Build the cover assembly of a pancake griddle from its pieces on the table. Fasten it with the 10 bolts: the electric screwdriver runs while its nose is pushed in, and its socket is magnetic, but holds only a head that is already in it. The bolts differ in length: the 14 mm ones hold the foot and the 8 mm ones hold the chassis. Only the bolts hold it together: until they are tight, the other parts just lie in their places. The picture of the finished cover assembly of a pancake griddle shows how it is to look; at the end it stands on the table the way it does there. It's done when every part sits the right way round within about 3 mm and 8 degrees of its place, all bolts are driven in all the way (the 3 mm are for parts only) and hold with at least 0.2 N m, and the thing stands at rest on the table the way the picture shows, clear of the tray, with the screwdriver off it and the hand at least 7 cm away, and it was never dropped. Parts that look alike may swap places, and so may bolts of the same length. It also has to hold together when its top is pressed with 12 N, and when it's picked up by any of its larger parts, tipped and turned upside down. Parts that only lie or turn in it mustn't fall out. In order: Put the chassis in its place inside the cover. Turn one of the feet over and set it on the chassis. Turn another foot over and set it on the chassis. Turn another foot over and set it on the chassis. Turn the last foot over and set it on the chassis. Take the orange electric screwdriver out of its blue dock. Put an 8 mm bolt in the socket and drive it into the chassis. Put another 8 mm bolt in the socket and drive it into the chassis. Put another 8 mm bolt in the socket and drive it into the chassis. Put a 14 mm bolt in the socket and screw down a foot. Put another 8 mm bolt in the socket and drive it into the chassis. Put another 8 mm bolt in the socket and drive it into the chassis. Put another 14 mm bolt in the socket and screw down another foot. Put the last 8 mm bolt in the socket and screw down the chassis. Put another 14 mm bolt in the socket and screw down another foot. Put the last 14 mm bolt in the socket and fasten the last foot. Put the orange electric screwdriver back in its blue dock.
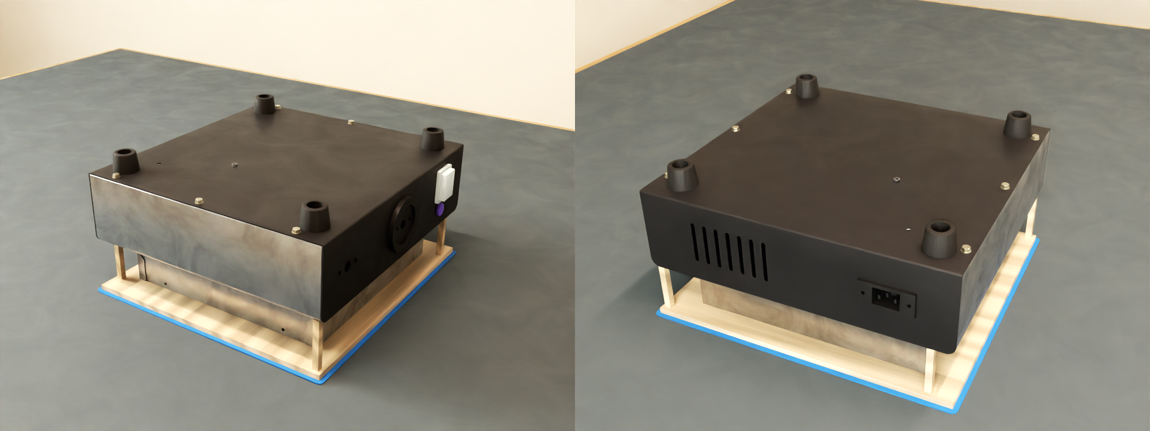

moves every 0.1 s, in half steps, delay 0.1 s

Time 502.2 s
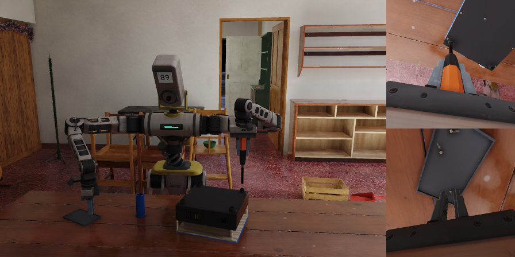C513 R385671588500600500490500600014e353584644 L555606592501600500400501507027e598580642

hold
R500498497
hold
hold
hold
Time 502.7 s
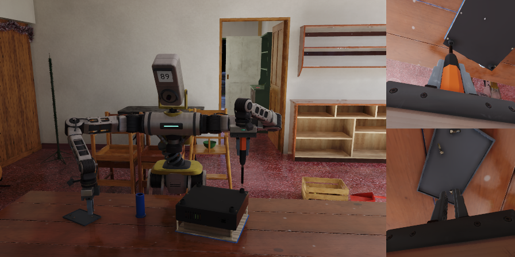C513 R385672588500600500490500599014e353585644 L555606592501600500400501507027e598579642

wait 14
R500504500500504500500 L500500497
R501506501500510500500 L499504493
R501512501499514499500 L496510493
R501514501499516499500 L497516494
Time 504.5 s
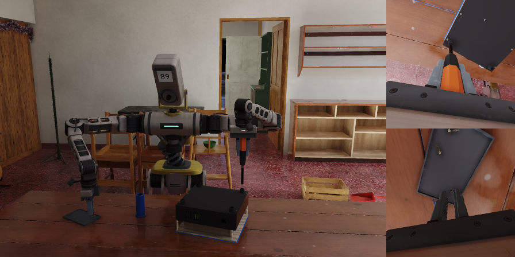C513 R385673588500600500495500600014e353585644 L554607591501600500400501507027e598579642

R499516501500512500500 L500516497
R500516500500506500503 L501512499
R500514500 L501508501
R500512500500500500492 L500508503
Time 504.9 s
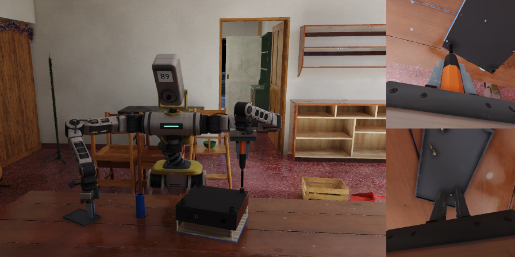C513 R385676588500600500502500600017e353586643 L554610590501600500400501507027e598580642

hold
L500504500
hold
hold
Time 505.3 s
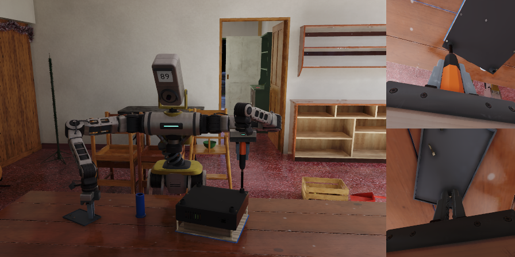C513 R385677588500600500502500600008e354587643 L554611591501600500400501507027e598580643

hold
R497500500500500500503
R496500499500500500503
R492498497500500500496
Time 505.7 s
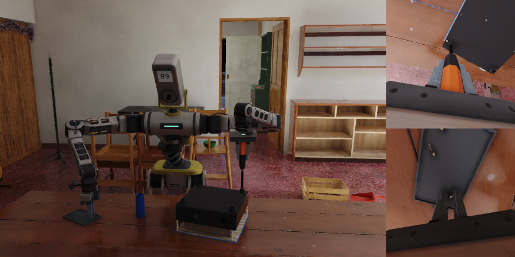C513 R385677588500600500502500600011e353587643 L554611591501600500400501507027e598580643

R487498496
R486498494
R489500494500500500503
R493500496
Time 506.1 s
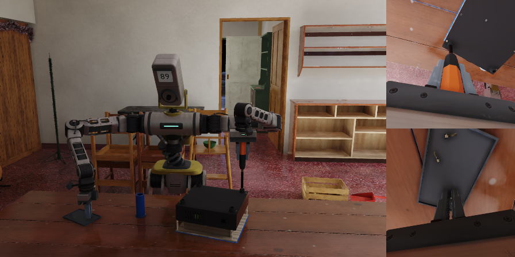C513 R382677587500600500502500600007e353587643 L554611591501600500400501507027e598580643

R497500497500500500504
R499498499
R500496500
R500486500
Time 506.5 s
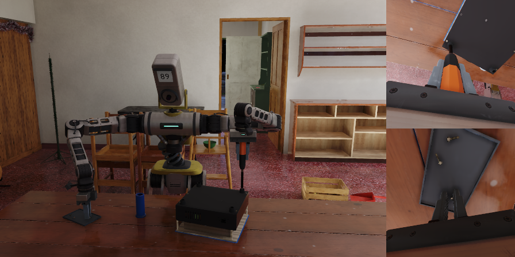C513 R382677586500600500502500600011e353587643 L554611591501600500400501507027e598580643

R503476500
R511472500
R518474499
R518488499
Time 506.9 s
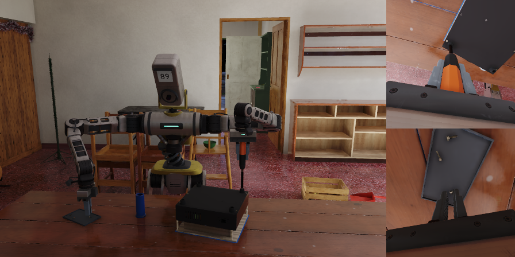C513 R383672587500600500502500600011e353586644 L554611591501600500400501507027e598580643

R516502499
R508508500
hold
hold
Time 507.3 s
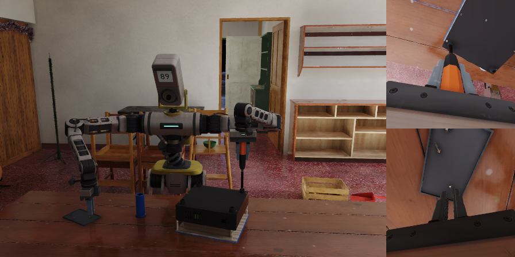C513 R386672586500600500502500600011e353585643 L554611591501600500400501507027e598580643

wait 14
R503500500500496500500 L500500500
R504504501500488500500 L501496499
R506510503500482500500 L501492499
R504516504500480500500 L501490499
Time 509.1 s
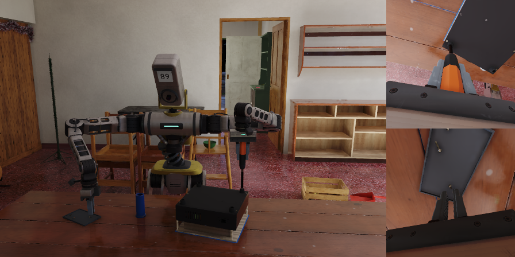C513 R386672587500600500498500600011e353586643 L555611591501600500400501507027e598580643

R501516504500484500500
R499516501 L499498499
R499514499500498500500 L499502499
R499514499 L500504500
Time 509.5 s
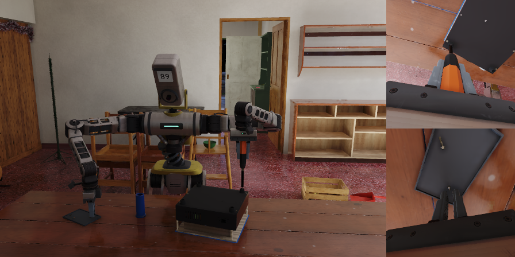C513 R387675587500600500487500599011e354587642 L555609590501600500400501507027e598580642

R500510500 L501506501
L501506501
R500502503 L500506503
hold
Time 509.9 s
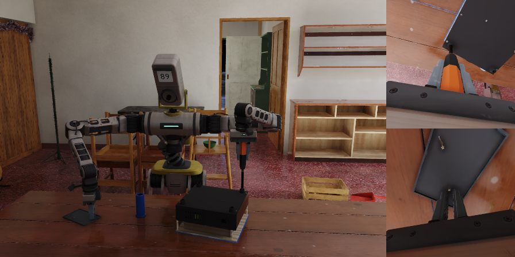C513 R386677587500600500487500599011e354588642 L555611590501600500400501507027e598580643

hold
R500500500501500501489
hold
hold
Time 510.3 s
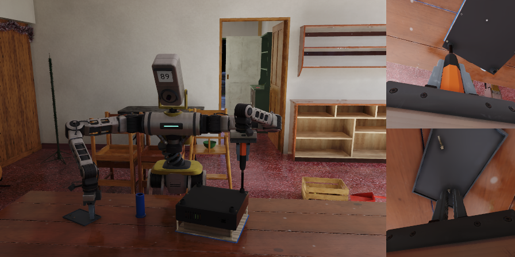C513 R386677587500600500487500599011e354588642 L555612591501600500400501507027e598580643

hold
L500498500
hold
hold
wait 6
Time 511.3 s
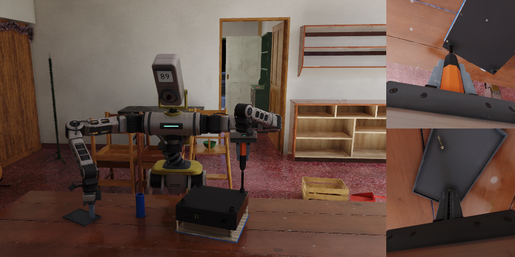C513 R387677587500600500487500599002e354588641 L555611591501600500400501507027e598580643

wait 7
R500498500
R500492500
R506480503497496497500e496486507 L501500499
R517466506496484490500
R531454511493470484500 L501502499
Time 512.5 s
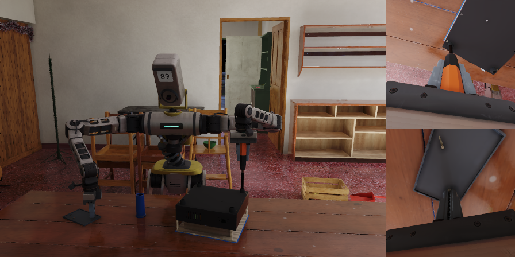C513 R387676587500600500486500599002e354586642 L555612591501600500400501507027e598580643

R549450519487452476500 L503506500
R564448522483440469500 L500504500
R569454524478434466500 L500502500
R569464524472434466500 L499502499
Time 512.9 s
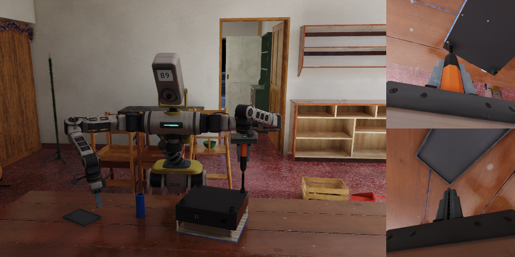C513 R397665591518598494456514589002e350584650 L555613590501600500400501506027e598580643

R566468524466436469500 L500504497
R566468524462436470500
R569470524458438472500 L501504499
R571470523455440471500 L501502501
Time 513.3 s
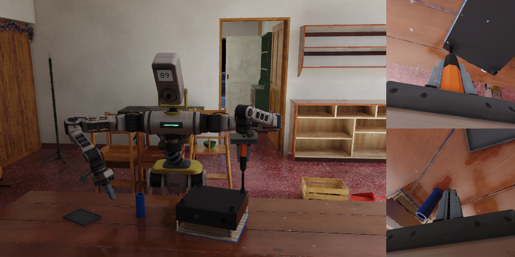C513 R411657596545588486427545552002e347586659 L555613590501600500400501507027e598580643

R569470524451444473500 L500502503
R566472524445448473500 L499502504
R568476523441452474500 L497502503
R566480522439454476500 L496502501
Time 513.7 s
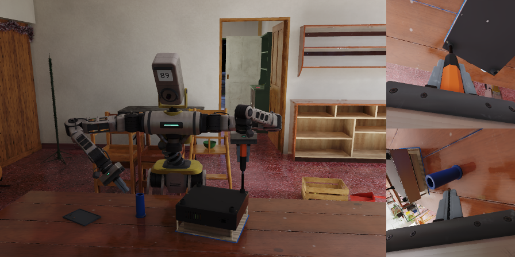C513 R426651601568571481428569500002e345589665 L555613590501600499400501506027e598580644

R561480522438460477500 L496502499
R555480521438466480500 L497502497
R554482520436470481500 L500504497
R555486521438474483500 L501504496
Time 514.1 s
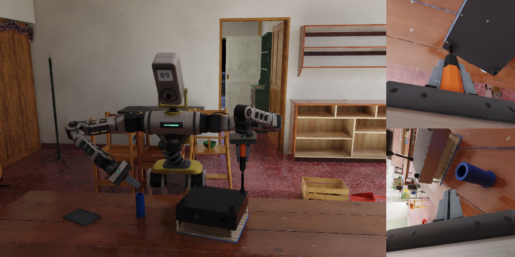C513 R439647606584548476447568449002e345594666 L555613590502600500400502506027e598580643

R552488521438478483500 L503502497
R552488524438482483500 L503502500
R551492526436484481500e513568510 L503502503
R551498526434488481500 L501500504
